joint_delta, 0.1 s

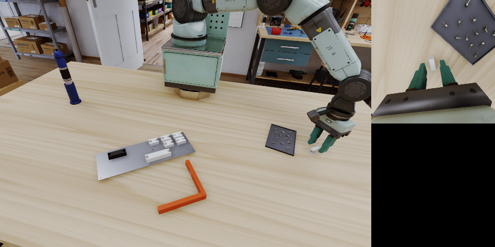R joints -55 73 9 60 -12 48 -60, 321 503 797, 0 -1 -100, -82 -58 0, 34. Camera 897 161 1247, -77 -16 -61, -23 97 3

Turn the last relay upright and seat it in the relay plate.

R499516499490498492501500
